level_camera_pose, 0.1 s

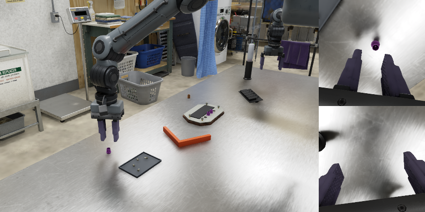R 648 428 1605, 0 100 0, 99 0 -12, 94. L -162 454 822, 1 100 0, -99 1 13, 32. Base. Camera 513, 0 39 92, 100 0 0
R662607651500600500599500488094 L460614455501600500401501513032 B500500500

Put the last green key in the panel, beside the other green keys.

L459615455500600500401500512032
